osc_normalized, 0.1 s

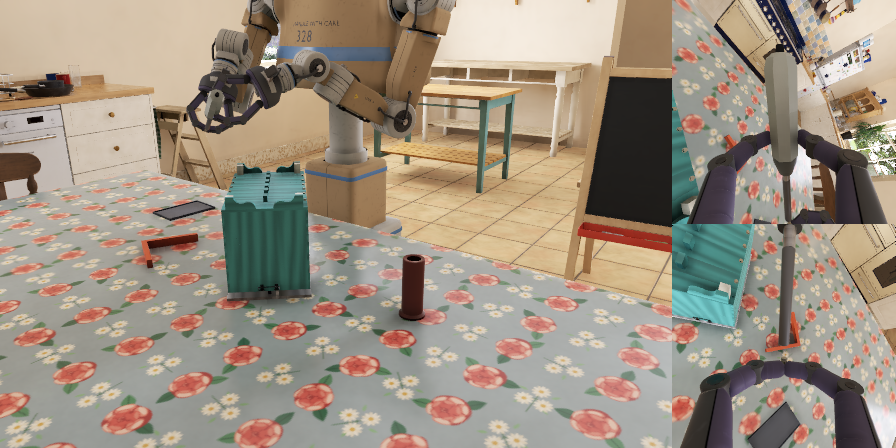R 454 -67 264, 54 13 -83, 71 -60 37, 0, tips 0 -7 129, 0 7 130. L 523 67 339, 87 -38 -32, 9 -52 85, 23, tips 0 21 145, 0 -19 146. Base. Camera 1268 1015 494, -72 -61 -33, -64 77 -1

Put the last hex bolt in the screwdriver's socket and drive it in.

[0.000, 0.000, 0.000, 0.000, 0.000, 0.000, 1.00, 0.000, 0.000, 0.000, 0.000, 0.000, 0.000, -0.005, -0.012, -0.005, 0.000, 0.000, 0.000, 0.87, 0.000, 0.000, 0.000, 0.000, 0.000, 0.000, 0.000, 0.000, 0.000]
